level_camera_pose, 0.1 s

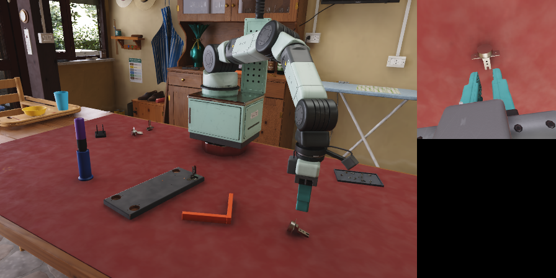R 242 389 658, 0 100 1, 36 -1 93, 20. Camera 1240, 1 33 94, 100 -2 0
R560597414500600501536499593020

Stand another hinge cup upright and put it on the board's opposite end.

R561603414500600501538499593024
